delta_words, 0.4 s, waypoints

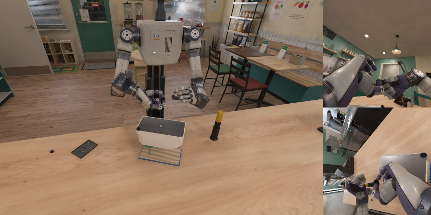R 26 384 658, 95 12 29, 17 56 -81, 5, tips 18 32 107, 18 59 108, 6 45 65, -10 42 58, -22 41 53. L 58 361 667, -96 1 -27, -15 81 57, 17, tips 17 -24 107, 17 -69 108, 7 -43 74, -10 -40 66, -21 -39 59. Base. Camera 687, 1 55 84, 100 -2 0

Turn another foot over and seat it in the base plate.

R right 19 down 28 near 47 tipnear 12 ccw 4 tipleft 26 close 5t500502499i501495498m500500500r500500500l501500500 L right 21 up 83 away 11 tipaway 9 ccw 5 tipright 12 open 1t500500500i500500500m500500500r500500500l500500500
